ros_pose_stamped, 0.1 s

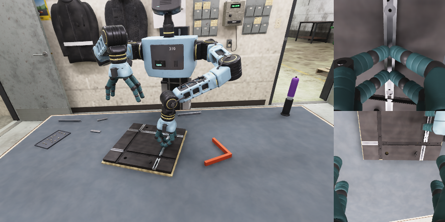R 556 -60 288, 0 0 -100, 0 100 0, 112, tips 19 -66 131, 19 66 131, -19 66 131, -19 -66 131. L 500 77 38, 1 -13 -99, 2 99 -13, 0, tips 19 7 129, 19 -7 129, -19 -6 129, -19 7 129. Base. Camera 1133 282 548, -85 -25 -46, -26 96 -5
right_pose: {position: {x: 0.5556, y: -0.0597, z: 0.2881}, orientation: {x: 0.000, y: -1.000, z: 0.000, w: 0.001}}
right_gripper: {position: 0.1117}
right_thumb: {thumb_x: 0.0186, thumb_y: -0.0658, thumb_z: 0.1312}
right_index: {index_x: 0.0186, index_y: 0.0657, index_z: 0.1312}
right_middle: {middle_x: -0.0186, middle_y: 0.0657, middle_z: 0.1312}
right_ring: {ring_x: -0.0186, ring_y: -0.0657, ring_z: 0.1312}
left_pose: {position: {x: 0.5001, y: 0.0774, z: 0.0376}, orientation: {x: 0.012, y: 0.998, z: -0.067, w: 0.004}}
left_gripper: {position: 0.0000}
left_thumb: {thumb_x: 0.0186, thumb_y: 0.0069, thumb_z: 0.1288}
left_index: {index_x: 0.0186, index_y: -0.0066, index_z: 0.1287}
left_middle: {middle_x: -0.0186, middle_y: -0.0064, middle_z: 0.1291}
left_ring: {ring_x: -0.0186, ring_y: 0.0070, ring_z: 0.1291}
base: {forward: 0.0000, left: 0.0000, turn_left: 0.000}

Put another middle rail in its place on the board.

right_pose: {position: {x: 0.5558, y: -0.0597, z: 0.2881}, orientation: {x: 0.000, y: -1.000, z: 0.000, w: 0.001}}
left_pose: {position: {x: 0.5001, y: 0.0769, z: 0.0364}, orientation: {x: 0.013, y: 0.999, z: -0.032, w: 0.007}}
left_thumb: {thumb_x: 0.0186, thumb_y: -0.0029, thumb_z: 0.1239}
left_index: {index_x: 0.0186, index_y: 0.0093, index_z: 0.1198}
left_middle: {middle_x: -0.0186, middle_y: 0.0104, middle_z: 0.1200}
left_ring: {ring_x: -0.0186, ring_y: -0.0099, ring_z: 0.1201}
base: {forward: 0.0000, left: -0.0001, turn_left: 0.000}
